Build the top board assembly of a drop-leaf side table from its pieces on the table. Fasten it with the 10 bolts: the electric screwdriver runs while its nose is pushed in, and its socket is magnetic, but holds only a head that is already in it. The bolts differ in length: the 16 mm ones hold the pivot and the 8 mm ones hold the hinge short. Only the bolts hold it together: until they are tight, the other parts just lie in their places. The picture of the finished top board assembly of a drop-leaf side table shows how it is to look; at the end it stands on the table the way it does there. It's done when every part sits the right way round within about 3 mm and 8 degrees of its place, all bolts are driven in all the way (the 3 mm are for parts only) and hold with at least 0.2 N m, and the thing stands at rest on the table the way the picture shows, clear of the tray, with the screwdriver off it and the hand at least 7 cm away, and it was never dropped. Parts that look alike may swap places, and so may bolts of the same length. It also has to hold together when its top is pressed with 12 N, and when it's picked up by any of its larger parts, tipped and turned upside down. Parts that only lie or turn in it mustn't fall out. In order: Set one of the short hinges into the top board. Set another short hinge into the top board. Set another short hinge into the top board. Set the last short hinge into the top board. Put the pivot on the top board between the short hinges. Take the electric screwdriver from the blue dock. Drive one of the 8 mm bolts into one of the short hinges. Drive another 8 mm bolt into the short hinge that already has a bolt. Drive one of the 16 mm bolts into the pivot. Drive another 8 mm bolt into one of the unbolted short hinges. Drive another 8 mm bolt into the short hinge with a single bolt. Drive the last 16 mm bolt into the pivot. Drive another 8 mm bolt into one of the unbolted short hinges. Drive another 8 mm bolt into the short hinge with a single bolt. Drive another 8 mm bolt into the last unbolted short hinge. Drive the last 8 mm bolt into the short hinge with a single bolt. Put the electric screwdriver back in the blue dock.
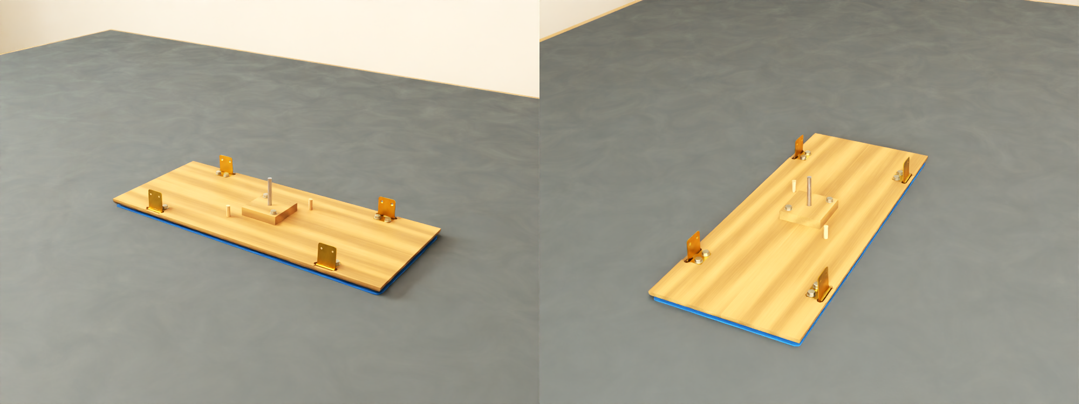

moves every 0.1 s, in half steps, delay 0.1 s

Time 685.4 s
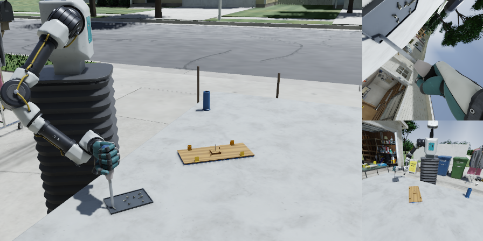C521 R434633497477490403597501477000t536563603i519536570m505534570r491531564l478530563e358590550

R498496508502532500500i501510486
R498496508500532500500
R498496508500532500500
R498496506500522500500
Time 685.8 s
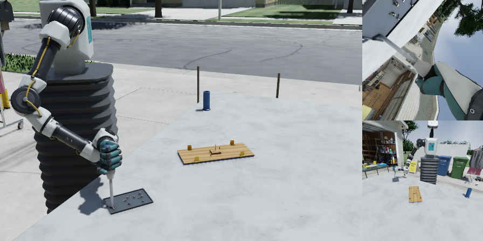C521 R433633498456490411589501455000t536563603i520536570m505534570r491531564l478530563e364597555

hold
hold
R502498502r499513491
hold
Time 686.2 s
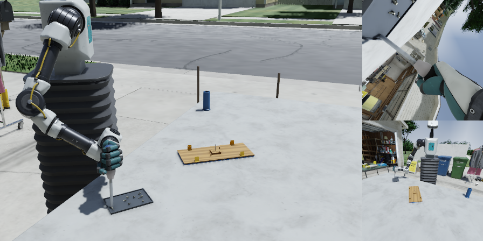C521 R432633499452490413588501452000t536563603i520536570m505534570r491531564l478530563e365598556

hold
hold
Rm500511491
hold
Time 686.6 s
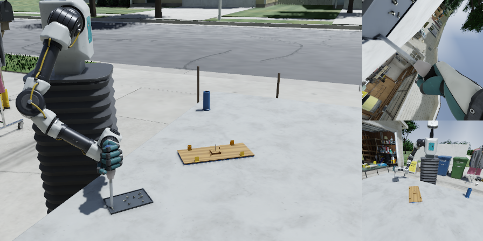C521 R432633499452490413588501452000t536563603i520536570m505534570r491531565l478530563e365598556

hold
hold
hold
Rr498512490
hold
Rl500509484
hold
hold
hold
hold
hold
hold
Rr499513490
hold
hold
hold
hold
hold
hold
hold
hold
Ri502510486
hold
hold
hold
Ri501510486
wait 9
R502496502
R502492502i500510486
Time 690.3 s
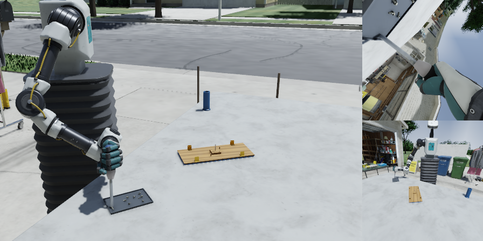C521 R432633499452490413588501452000t536563603i520536570m505534570r491531564l478530562e365598556

R502490502
R502488504
R504488504500498502500
R510488506498492506500r498513490
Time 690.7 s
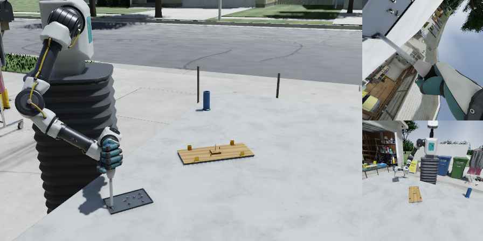C521 R432632499453490412588502452000t536563603i519536570m506534570r491531564l478530563e364598556

R518490509496486512500i501510486
R526492513491480516500
R529494517489476520500
R529496519489474524500
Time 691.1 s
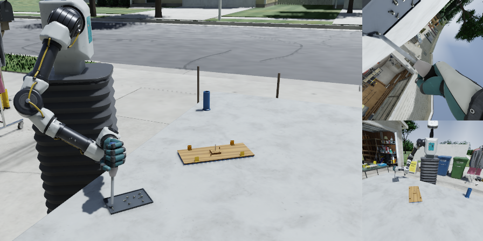C521 R437630501466480408593509464000t536563603i520536570m506534570r491531564l478530563e363597556

R529498519489472524500m500511492
R529500519491472522500
R527500521491474522500
R527500521489474524500
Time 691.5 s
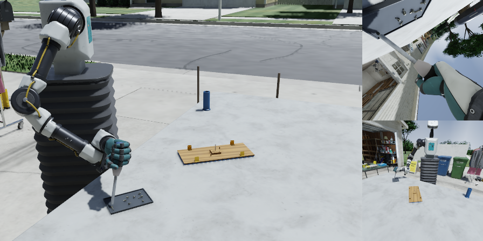C521 R444630505489469406595523481000t536563603i520536570m506534570r491531564l478530563e361595555

R525502523489472524500
R523506525491472524500
R523508525491474522500
R523506525489474522500
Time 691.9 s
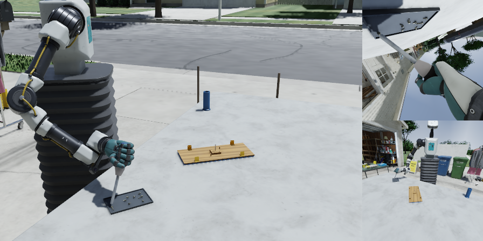C521 R450632509513461409593538497000t536563603i520536570m506534570r491531564l478530563e359593553

R521508527489472524500
R517512527489472524500
R517512527489474524500
R515512527491474524500
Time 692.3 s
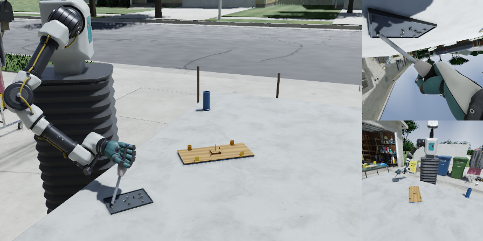C521 R454635515537458417584553510000t536563603i520536570m506534570r491531564l478530563e357590550

R513512528491474524500
R511514528489472524500
R509516528489472524500m499511491
R507516528489474524500
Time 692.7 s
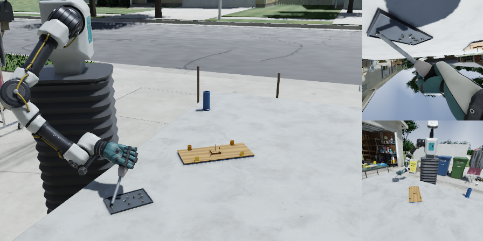C521 R457639521559460430571567521000t536563603i520536570m506534570r491531564l478530563e356586547

R505516528489474524500
R503516528489474524500
R499516528489472526500
R495516528489472526500
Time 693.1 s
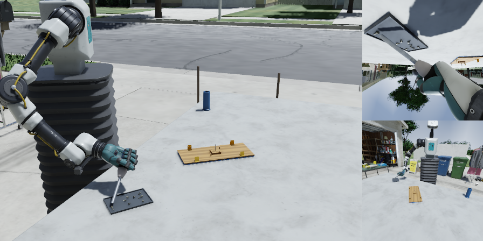C521 R458643528577466446554580527000t536563603i520536570m505534570r491531564l478530562e356581542

R493518526489474524500
R495520526491474524500
R493520524491474524500
R491518524489472526500
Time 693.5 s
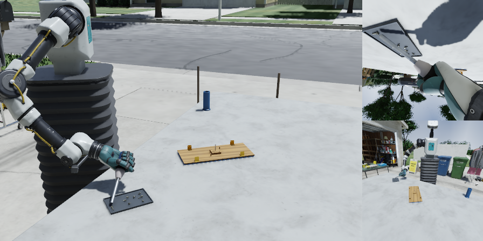C521 R457648533590476464535589529000t536563603i520536570m505534569r491531564l478530562e357575538

R487518522487474526500i502510486
R485518521489474524500
R485518521489474524500
R485516519489472526500
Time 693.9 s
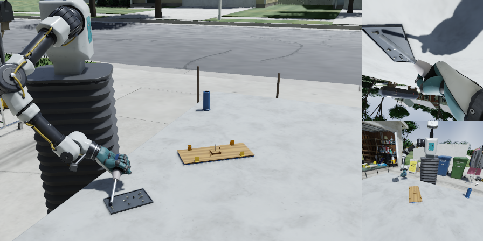C521 R454653538598490484514595526000t536563603i520536570m505534569r491531564l478530562e360569533

R485514517489476524500m500511492
R488510514491480518500i501510486
R492504510496486512500
R496500506498494508500
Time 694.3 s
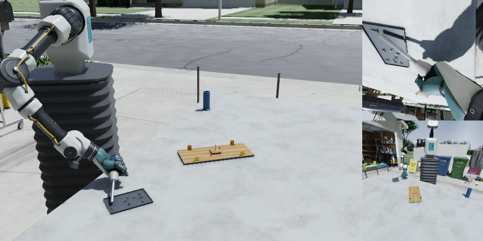C521 R451657541600501499499598521000t536563603i520536570m506534570r491531564l478530562e364564529

hold
R502496502
Rr499513490
R502496502498500502500
hold
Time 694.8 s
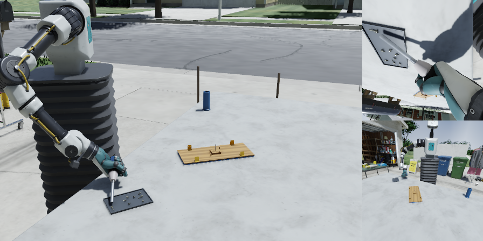C521 R451657542600502499498598521000t536563603i520536570m506534570r491531564l478530562e364564528

hold
hold
Ri500510486
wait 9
Ri501510486
hold
hold
hold
hold
hold
Rm499510491
hold
Rr498513490
hold
hold
hold
Rm500511492
hold
hold
hold
hold
hold
hold
Ri502509486
hold
hold
hold
hold
hold
Ri501509486
hold
hold
R502494502
R506486498504504498500i500510486
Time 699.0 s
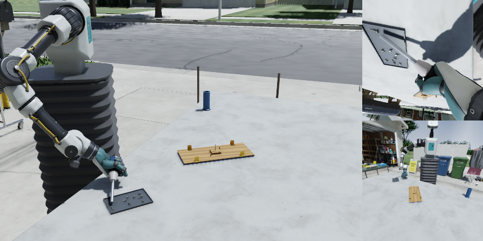C521 R451657542600503499498598521000t536563603i520536570m505534570r491531564l478530562e364564528

R508476492510510492500
R510468486516516489500
R513464482521518485500
R513464480523520483500
